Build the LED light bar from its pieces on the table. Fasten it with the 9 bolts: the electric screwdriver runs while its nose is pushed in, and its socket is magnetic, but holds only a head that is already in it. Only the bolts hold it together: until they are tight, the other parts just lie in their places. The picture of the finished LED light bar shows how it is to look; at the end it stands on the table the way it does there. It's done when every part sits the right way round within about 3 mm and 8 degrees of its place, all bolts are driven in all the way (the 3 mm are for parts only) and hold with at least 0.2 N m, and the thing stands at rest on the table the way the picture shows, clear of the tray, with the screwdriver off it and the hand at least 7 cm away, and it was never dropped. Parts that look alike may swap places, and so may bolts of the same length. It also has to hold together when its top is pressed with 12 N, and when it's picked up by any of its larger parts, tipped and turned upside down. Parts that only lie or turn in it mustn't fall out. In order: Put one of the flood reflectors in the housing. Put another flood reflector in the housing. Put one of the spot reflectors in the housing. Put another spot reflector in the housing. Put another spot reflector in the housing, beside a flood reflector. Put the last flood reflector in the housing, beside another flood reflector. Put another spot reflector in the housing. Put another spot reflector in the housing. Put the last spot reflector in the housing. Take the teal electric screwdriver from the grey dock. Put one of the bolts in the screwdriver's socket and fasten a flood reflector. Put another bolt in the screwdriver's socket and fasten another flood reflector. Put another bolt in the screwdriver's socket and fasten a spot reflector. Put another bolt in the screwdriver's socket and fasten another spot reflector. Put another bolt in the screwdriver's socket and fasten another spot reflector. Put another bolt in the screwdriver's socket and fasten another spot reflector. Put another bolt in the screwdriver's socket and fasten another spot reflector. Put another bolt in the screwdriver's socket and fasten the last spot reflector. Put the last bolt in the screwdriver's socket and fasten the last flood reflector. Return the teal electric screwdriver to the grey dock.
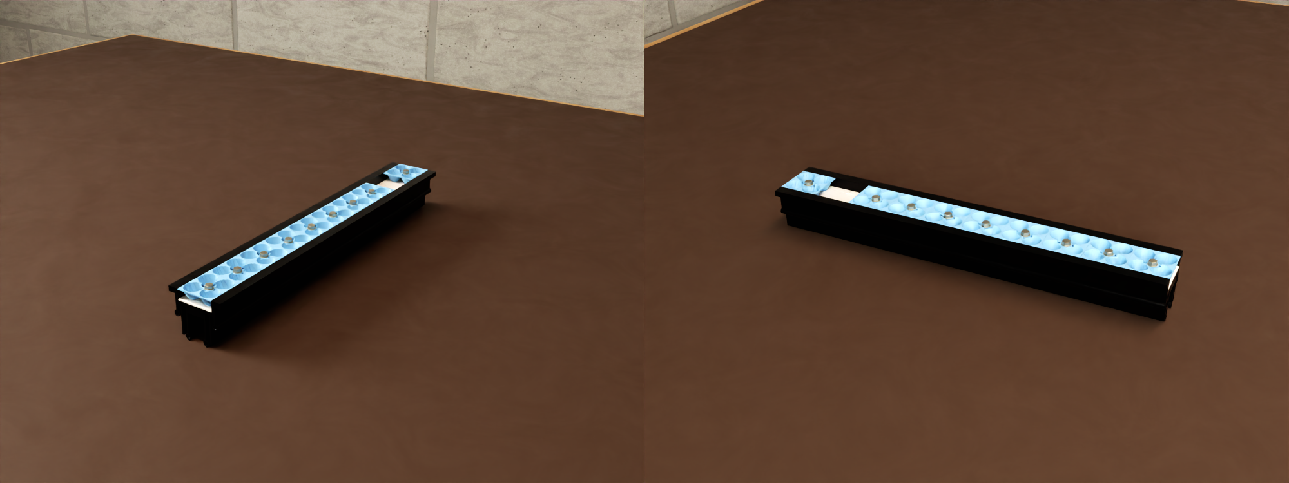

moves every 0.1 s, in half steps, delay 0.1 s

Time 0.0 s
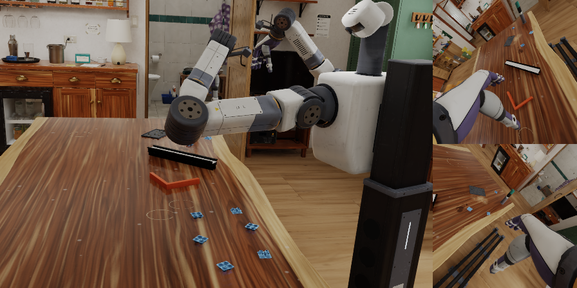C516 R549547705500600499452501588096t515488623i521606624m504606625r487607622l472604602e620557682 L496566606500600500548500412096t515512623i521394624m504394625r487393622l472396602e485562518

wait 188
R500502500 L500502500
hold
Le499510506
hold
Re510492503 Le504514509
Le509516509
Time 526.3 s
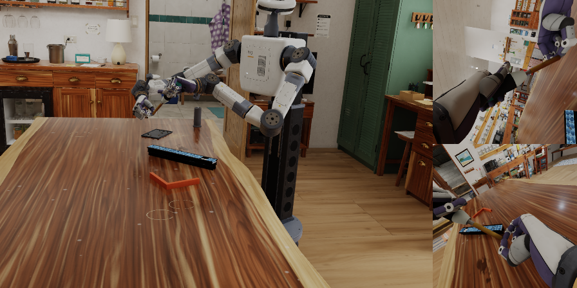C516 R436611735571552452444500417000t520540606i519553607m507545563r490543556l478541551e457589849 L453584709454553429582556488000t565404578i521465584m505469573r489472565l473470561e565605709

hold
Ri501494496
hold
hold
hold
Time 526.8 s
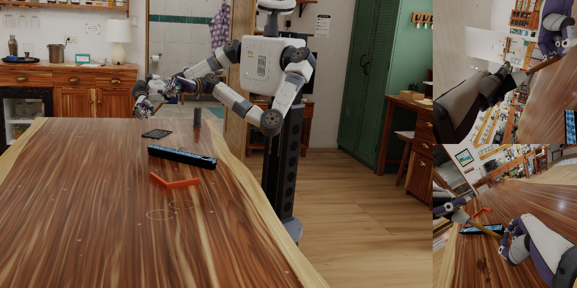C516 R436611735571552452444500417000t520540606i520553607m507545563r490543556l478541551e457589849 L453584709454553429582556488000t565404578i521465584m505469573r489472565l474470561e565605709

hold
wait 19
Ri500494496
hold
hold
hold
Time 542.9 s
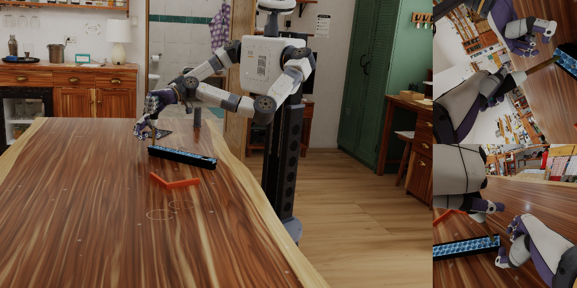C516 R437629702543570444420500439022t517521606i517572607m507543574r490541566l479539560e458589824 L438596683466538414591491460000t565404578i521466583m505470572r489472564l473471559e555590701

hold
Le496530532
hold
hold
hold
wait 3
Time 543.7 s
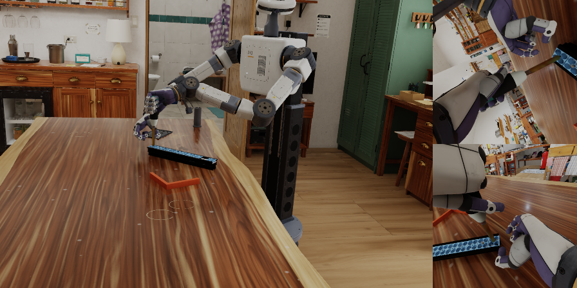C516 R437629702543570444420500439022t517521606i517572607m507543574r490541566l479539560e458589824 L438596683466538414591491460000t565404578i521466583m505470572r489472564l473471559e554594705

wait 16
L502498499
L504500499
hold
L503498498
L501498494
L498498494
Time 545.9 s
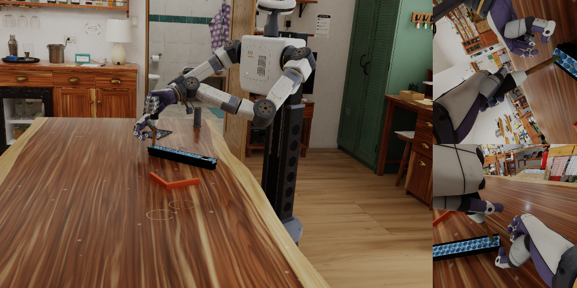C516 R437629702543570444420500439022t517521606i517572607m507543574r490541566l479539560e458589824 L439596683466538414591491460000t565404578i521466583m505470572r489472564l473471559e555594704

L495500496
L496500501
L498500504
L502500506
L505500507
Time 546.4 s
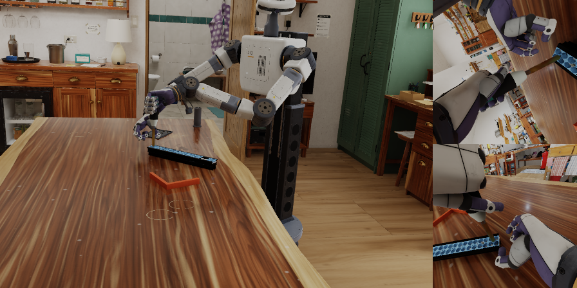C516 R437629702543570444420500439022t517521606i517572607m507543574r490541566l479539560e458589824 L438596682466538414591491460000t566404578i521466583m505470572r489472564l473471559e554593704

L507500503
L503500498
L501500494
L497500492
L494500495
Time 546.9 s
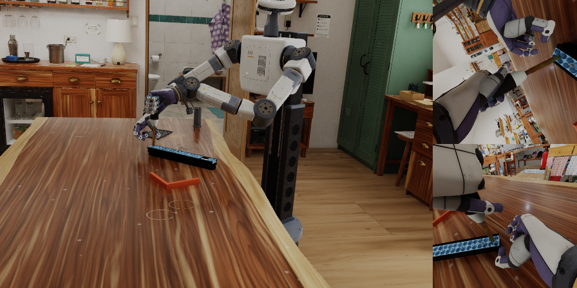C516 R437629702543570444420500439022t517521606i517572607m507543574r490541566l479539560e458589824 L439596683466538414591491460000t565404578i521466583m505470572r489472564l473471559e555594704

L494500502
L497500507
L500500507
L505500507
L507500503
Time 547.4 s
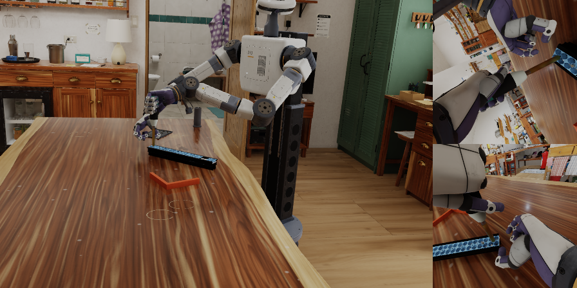C516 R437629702543570444420500439022t517521606i517572607m507543574r490541566l479539560e458589824 L438596683466538414591491460000t566404578i521466583m505470572r489472564l473471559e554593705

L507500495
L501500492
L497500492
L495498496
L498498501
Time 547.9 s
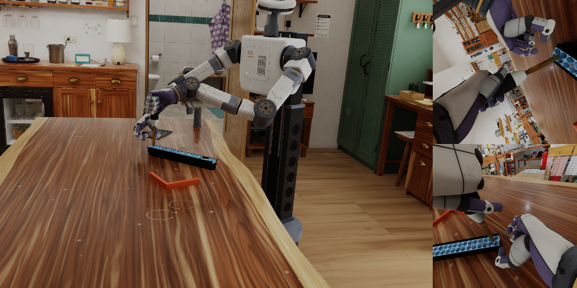C516 R437629702543570444420500439022t517521606i517572607m507543574r490541566l479539560e458589824 L439596682466538414591491460000t565404578i521466583m505470572r489472564l473471559e555594704

L500500503
hold
hold
hold
hold
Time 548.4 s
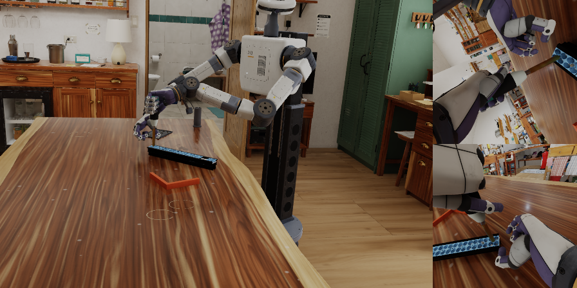C516 R437629702543570444420500439022t517521606i517572607m507543574r490541566l479539560e458589824 L438596682466538414591491460000t566404578i521466583m505470572r489472564l473471559e555594704

Le497514520
hold
hold
hold
hold
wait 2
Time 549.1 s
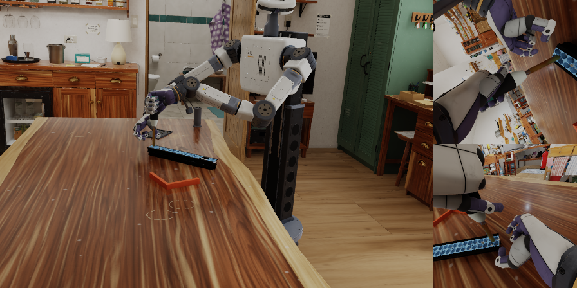C516 R437629702543570444420500439022t517521606i517572607m507543574r490541566l479539560e458589824 L438596683466538414591491460000t566404578i521466583m505470572r489472564l473471559e554595707

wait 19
L500500500
L500504500
L500506500
L500508500
L499508498
L499508498
L499508498
